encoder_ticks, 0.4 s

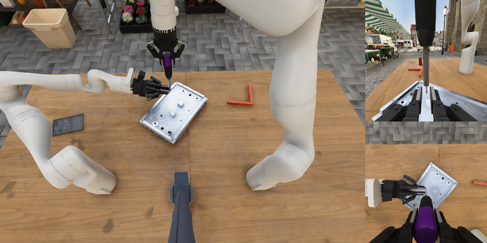R joints 41 32 -5 60 3 88 -46, 445 43 327, 0 1 -100, 0 -100 -1, 31. L joints -46 89 -66 109 -17 34 122, 448 72 149, -9 -99 -11, -100 9 0, 15. Camera -94 -2 808, 49 -1 -87, -2 -100 0
2515,2409,1986,2730,2078,3050,1527,31,1524,3059,1294,3285,1856,2438,3435,15

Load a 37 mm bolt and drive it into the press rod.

2504,2402,1986,2747,2077,3039,1537,0,1452,2967,1347,3277,1859,2533,3351,9
